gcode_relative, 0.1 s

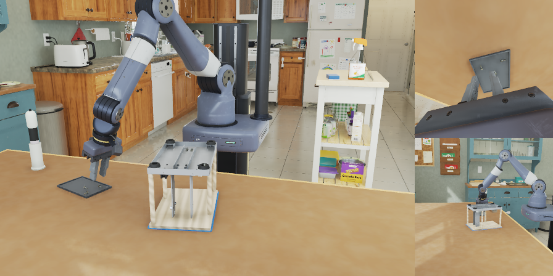R 468 -261 49, -9 -30 -95, 96 -27 0, 27. Base. Camera 1422 394 484, -92 -29 -28, -30 95 0

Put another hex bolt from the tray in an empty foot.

G91 G1 X-0.8 Y-1.1 Z-2.0 A0.3 B-0.1 C0.1 S27.2
